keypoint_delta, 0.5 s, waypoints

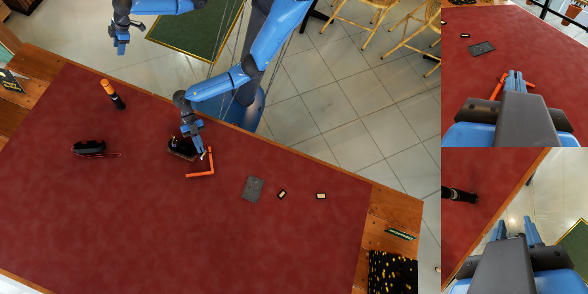R -399 978 781, -33 93 -17, -45 0 89, 40. L -13 1011 313, 36 42 -83, -92 0 -40, 4. Base. Camera 1154, 7 95 31, 100 -7 0

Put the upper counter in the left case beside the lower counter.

R502499499499500500499500500 L502500499503500502495500498 B515449499
